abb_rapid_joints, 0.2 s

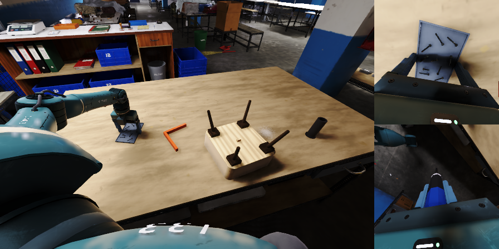R joints 114 63 -85 105 -72 112 -54, 399 -312 389, 0 0 -100, 99 17 0, 31. L joints 58 64 -80 51 -89 67 9, 446 588 14, 0 0 -100, 40 -92 1, 96. Torso joints 400. Base. Head 30 42. Camera 102 42 575, 64 38 -67, 51 -86 0
T_ROB_R: MoveAbsJ [113.7,63.3,-85.2,105.4,-72.0,111.9,-53.9], vmax, fine, tool0;
T_ROB_R: g_MoveTo 31.5;
T_ROB_L: MoveAbsJ [58.5,64.2,-80.0,51.2,-88.5,67.1,9.0], vmax, fine, tool0;
T_ROB_L: g_MoveTo 95.7;
Set_torso [400.1];
Set_base [0.0,0.0,0.0];
Set_head [30.4,42.1];

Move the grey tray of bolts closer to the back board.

T_ROB_R: MoveAbsJ [113.8,63.5,-85.1,105.5,-71.9,112.0,-54.0], vmax, fine, tool0;
T_ROB_R: g_MoveTo 0.3;
T_ROB_L: MoveAbsJ [59.3,65.6,-79.8,53.0,-88.9,68.1,9.7], vmax, fine, tool0;
T_ROB_L: g_MoveTo 85.7;
Set_base [0.1,-0.1,0.0];
